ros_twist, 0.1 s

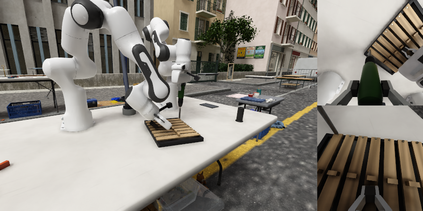R 417 6 40, 18 70 -69, 97 -25 1, 0. L 363 172 226, 1 -1 -100, 31 -95 1, 38. Camera 1008 -524 355, -76 61 -25, 62 78 2

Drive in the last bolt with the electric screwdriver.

right_twist: {linear: {x: 0.000, y: 0.000, z: 0.000}, angular: {x: 0.00, y: 0.00, z: 0.00}}
right_gripper: {position: 0.000}
left_twist: {linear: {x: -0.016, y: 0.001, z: 0.003}, angular: {x: 0.00, y: 0.00, z: 0.00}}
left_gripper: {position: 0.028}
